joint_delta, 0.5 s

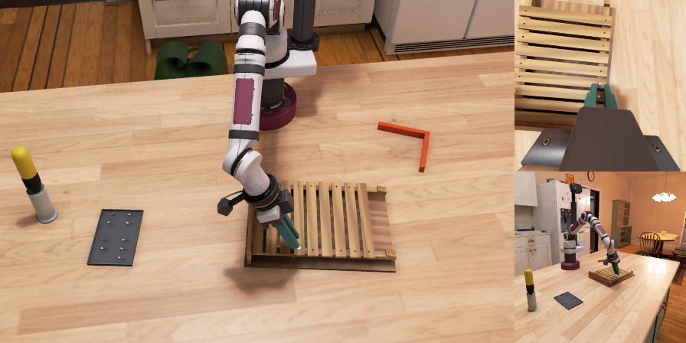R joints 13 51 81 13 64 -130, 485 -10 73, 7 41 -91, 99 -17 0, 12. Camera 1131 -171 995, -67 9 -74, 13 99 0

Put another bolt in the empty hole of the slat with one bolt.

R515482518475495503500
